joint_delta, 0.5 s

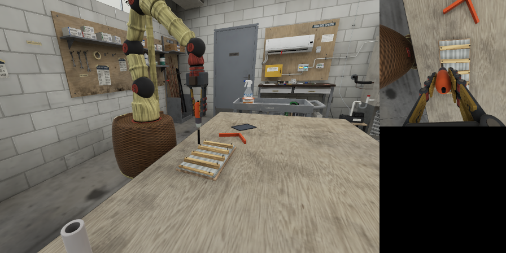R joints 12 -13 29 117 0 47 82, 410 -82 967, 2 0 -100, 100 -8 2, 33. Torso joints 141. Base. Camera 712 -817 1141, -41 86 -29, 91 42 -3

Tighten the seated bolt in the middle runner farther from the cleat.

R512532494462500512488490
